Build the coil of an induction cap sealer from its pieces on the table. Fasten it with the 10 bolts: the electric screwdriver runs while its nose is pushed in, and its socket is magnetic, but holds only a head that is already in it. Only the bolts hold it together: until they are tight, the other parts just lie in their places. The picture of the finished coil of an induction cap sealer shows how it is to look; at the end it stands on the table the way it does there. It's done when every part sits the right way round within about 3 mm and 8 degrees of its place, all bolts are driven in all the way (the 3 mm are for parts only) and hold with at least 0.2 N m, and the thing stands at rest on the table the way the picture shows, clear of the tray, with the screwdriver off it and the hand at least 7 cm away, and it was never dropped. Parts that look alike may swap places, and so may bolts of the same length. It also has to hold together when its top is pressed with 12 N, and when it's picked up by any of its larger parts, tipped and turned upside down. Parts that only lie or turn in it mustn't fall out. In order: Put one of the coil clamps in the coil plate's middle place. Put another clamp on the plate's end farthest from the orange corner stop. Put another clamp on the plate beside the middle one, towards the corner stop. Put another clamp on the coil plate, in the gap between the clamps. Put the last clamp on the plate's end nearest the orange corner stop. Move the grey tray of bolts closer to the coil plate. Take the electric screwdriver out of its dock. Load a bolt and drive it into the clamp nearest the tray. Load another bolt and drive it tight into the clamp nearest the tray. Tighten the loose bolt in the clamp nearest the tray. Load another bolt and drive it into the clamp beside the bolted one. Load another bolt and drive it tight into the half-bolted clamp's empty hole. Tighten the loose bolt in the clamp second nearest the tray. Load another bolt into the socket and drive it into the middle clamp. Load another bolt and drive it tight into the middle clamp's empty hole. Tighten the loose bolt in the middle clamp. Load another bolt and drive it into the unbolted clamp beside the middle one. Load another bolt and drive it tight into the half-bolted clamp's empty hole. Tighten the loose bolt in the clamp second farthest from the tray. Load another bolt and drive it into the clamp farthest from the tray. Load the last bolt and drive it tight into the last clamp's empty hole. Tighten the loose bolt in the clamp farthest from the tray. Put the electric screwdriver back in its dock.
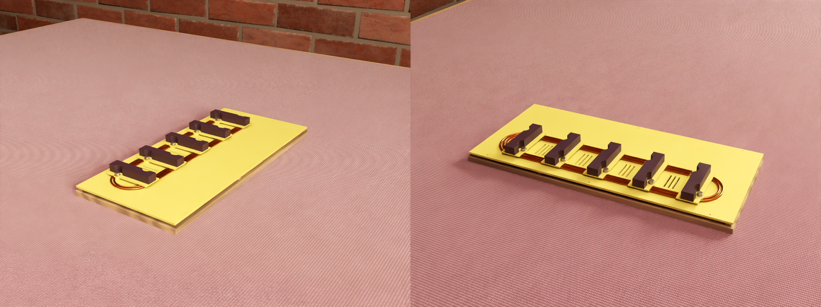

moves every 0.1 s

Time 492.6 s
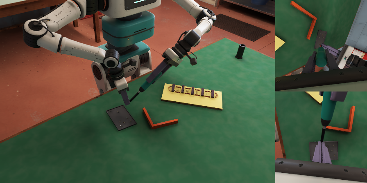C540 R495700468521597508534501406002e409609464 L520675477433570475460438432035e596634562

R503497501500500498500
R504498501501500495490
R504499502504500490500 L496500499
R504499502505500486500
R505499502506500484505
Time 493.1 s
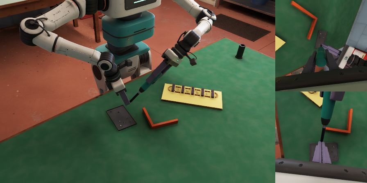C540 R495701469532594512534500406001e404609467 L520676477434571476459439432035e595633562

R505499503506499483500
R505499502506499483500 L495498499
R505499502506500483500
R505499502505500483500
R505498501504500485505
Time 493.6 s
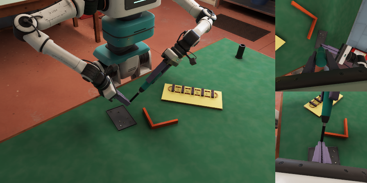C540 R496701469557579521534501406002e397608473 L520675477435572476459440431035e595633561

R505498501503500490500
R505498501502500495500 L497500499
L498500500
L499499501
R503498502500500499500 L500498501
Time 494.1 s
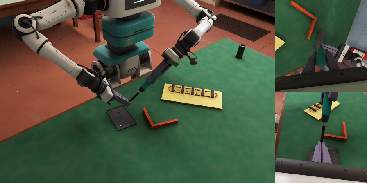C540 R497701469564573523534500406002e396608473 L520675477433571475460439432035e596633562

L501498501
R502498501500500499505 L500498500
L499499500
hold
hold
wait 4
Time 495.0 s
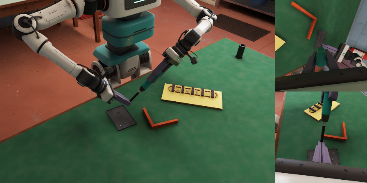C540 R497701469565573523534500406001e396608473 L521674477434571475460438432035e596633562

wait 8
R501500501501500500514
R501500501501500500508
hold
hold
R501499501
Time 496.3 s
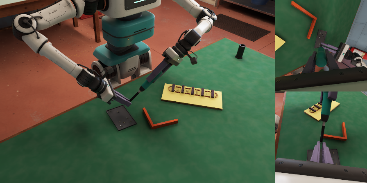C540 R497701469564573523534501406009e396609473 L521674477433571476460439432035e596633562

hold
hold
L501497500
L504495502
L511493505500500498500
L518491509502500495500
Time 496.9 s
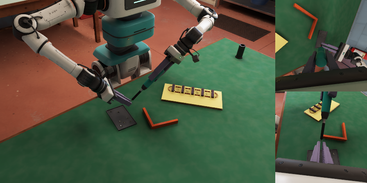C540 R498701469565573524534501406009e396609473 L524672479435572476458440432035e598632563

L526490514503500491500
R500501500 L534491519505500487500
R504500502500499500500 L540493522506500483500
R509500504500498499500 L544495524507500480500
R517501508500496499500 L547496526508500479500
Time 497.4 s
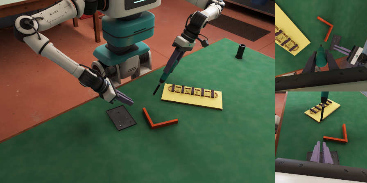C540 R500701471565572525536500407009e397609472 L544669490460590485444463426035e605619567

R523502512500494499500 L547496527508501479500
R531501515500493499500 L546497527507501479500
R535501517501492499500e529511481 L543498525507500480500
R538501518501491498500 L536501521506500484500
R540501518501491498500 L527505516505500488500
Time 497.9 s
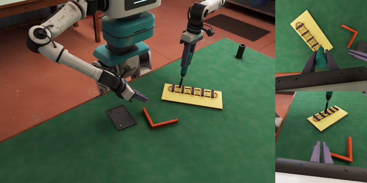C540 R519702479562570536550500413009e411616464 L566669504494600497435494424035e609608570

R541501519501491498500 L517508511503500492500
R541500518500491498500 L508510506502500496500
R539500519500491499500 L503508502
R539501518501491499500 L500505500
R540501518501491498500e544511494 L499502500
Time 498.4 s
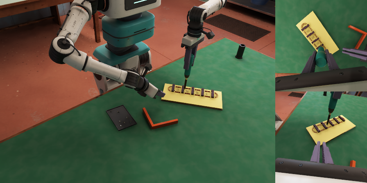C540 R541702490556568548565501424009e433623457 L570673506499600500435499424035e609609570

R539501519501491498500
R537501519501491499500 L500499500
R535503517501492499500
R530506514501494498500
R522510511500496499500
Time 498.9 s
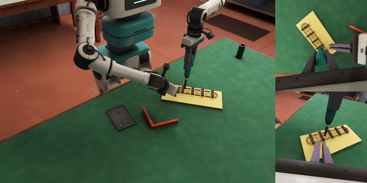C540 R559705499550565558575501434009e456630458 L570673506499600500435499424035e609609570

R514512507500498499500
R508513505500499499500
R504513503
R502510501
R500507501
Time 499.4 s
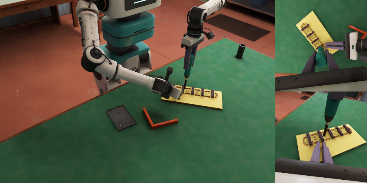C540 R563711501549564559577500436009e462635461 L570673506499600500435499424035e609609570

R500505500
hold
R499504500
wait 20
L500500500
L501501500
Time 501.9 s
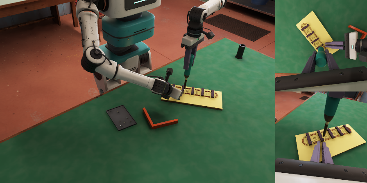C540 R563711501550564558576500435009e462636462 L570673506499600500435499424035e609609570

L501503500
L501504500
L501505500
L501505500
L501505500
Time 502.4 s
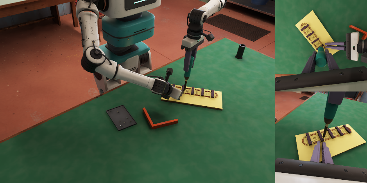C540 R563711501550564558576500435009e462636462 L570676506499600500435499424035e609610571

L501504500
L500503500
L500502500
hold
L500500500
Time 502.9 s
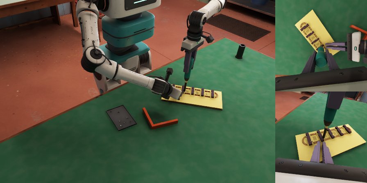C540 R563711501550564558576500435009e462636462 L570678506499600500435499424035e609611571

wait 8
L501500500
L501501500
L500502500
hold
L499502499
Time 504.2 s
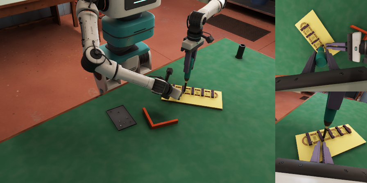C540 R563711501550564558576500435009e462636462 L570678506499600500435499424035e609611571

hold
L498501498
L498501498
hold
hold
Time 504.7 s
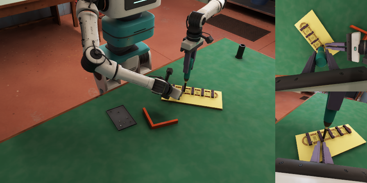C540 R563711501550564558576500435009e462636462 L570678506500600500435500424035e609611570

L501502501
L502501501
hold
hold
hold
L501501500500500499500
